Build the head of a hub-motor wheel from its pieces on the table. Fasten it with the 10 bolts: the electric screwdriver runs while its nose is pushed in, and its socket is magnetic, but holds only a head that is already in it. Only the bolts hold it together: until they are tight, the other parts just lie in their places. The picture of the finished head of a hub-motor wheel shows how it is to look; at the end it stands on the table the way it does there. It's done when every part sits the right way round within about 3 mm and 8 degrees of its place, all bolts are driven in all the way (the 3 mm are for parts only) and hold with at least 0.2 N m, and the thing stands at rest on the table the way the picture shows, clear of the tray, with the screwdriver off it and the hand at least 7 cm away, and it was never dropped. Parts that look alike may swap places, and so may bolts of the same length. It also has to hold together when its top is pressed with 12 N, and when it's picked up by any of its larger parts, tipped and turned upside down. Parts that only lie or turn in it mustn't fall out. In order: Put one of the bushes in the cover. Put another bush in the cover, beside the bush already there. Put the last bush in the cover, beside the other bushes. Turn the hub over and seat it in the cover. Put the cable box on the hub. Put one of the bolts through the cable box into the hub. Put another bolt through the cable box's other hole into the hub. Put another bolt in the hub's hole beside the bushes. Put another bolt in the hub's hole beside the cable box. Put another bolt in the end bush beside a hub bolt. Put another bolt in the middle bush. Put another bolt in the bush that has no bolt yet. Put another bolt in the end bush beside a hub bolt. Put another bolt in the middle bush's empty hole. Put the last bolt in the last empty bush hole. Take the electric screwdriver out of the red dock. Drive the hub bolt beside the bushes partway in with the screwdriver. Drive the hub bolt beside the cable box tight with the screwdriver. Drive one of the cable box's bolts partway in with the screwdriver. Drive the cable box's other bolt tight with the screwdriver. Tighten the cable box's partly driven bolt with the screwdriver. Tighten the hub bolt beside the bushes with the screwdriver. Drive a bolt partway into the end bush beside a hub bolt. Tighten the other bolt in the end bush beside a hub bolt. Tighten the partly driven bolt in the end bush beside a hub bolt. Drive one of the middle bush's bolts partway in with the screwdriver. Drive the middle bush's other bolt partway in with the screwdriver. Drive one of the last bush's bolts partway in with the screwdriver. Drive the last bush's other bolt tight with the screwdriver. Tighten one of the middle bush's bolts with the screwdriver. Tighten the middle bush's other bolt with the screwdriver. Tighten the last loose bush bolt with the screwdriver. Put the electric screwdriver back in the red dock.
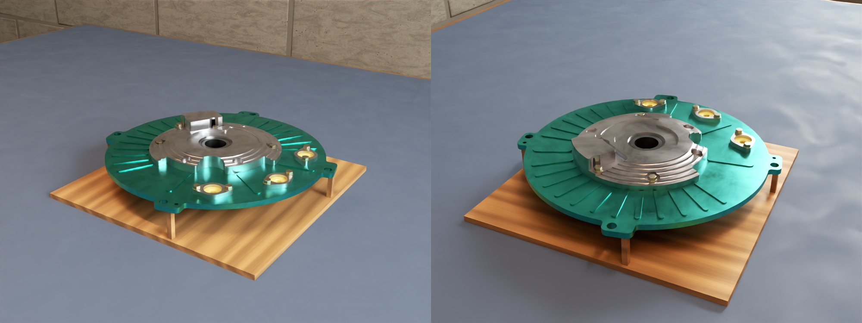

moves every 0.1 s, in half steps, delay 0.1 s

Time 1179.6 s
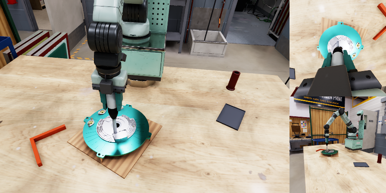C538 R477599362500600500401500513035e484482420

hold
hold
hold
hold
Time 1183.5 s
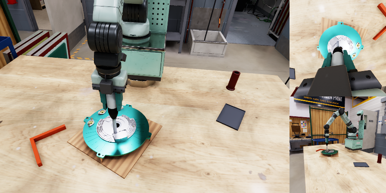C538 R477599362500600500401500513035e484482420

hold
hold
hold
hold
hold
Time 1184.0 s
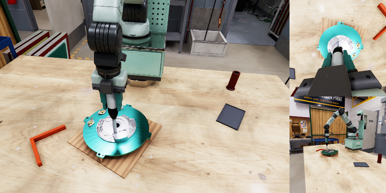C538 R477599362500600500401500513035e484482420

hold
hold
hold
hold
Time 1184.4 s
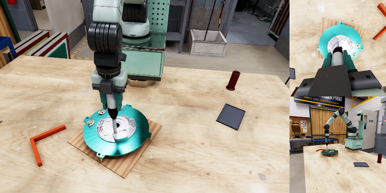C538 R477599362500600500401500513035e484482420

hold
hold
hold
hold
